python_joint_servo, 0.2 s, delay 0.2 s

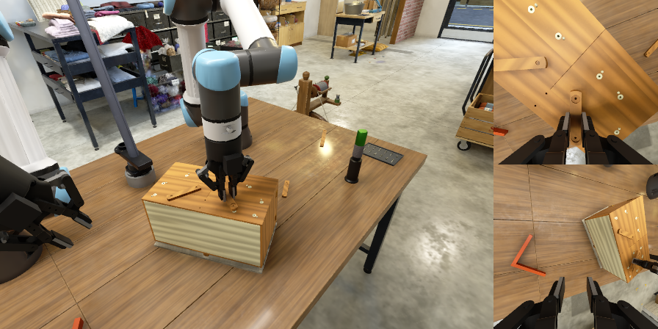R joints -16 -20 116 89 67 -17, 429 -288 290, 1 41 -91, 0 91 41, 32. L joints 31 13 97 109 90 11, 470 12 207, -1 0 -100, 35 94 0, 15. Camera 854 -306 619, -58 58 -57, 72 70 -3
right.servo_j([-0.274, -0.346, 2.023, 1.561, 1.169, -0.299])
right.gripper.move(0.032)
left.servo_j([0.550, 0.222, 1.686, 1.905, 1.570, 0.196])
left.gripper.move(0.015)

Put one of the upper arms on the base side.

left.servo_j([0.548, 0.225, 1.695, 1.917, 1.567, 0.195])
left.gripper.move(0.000)
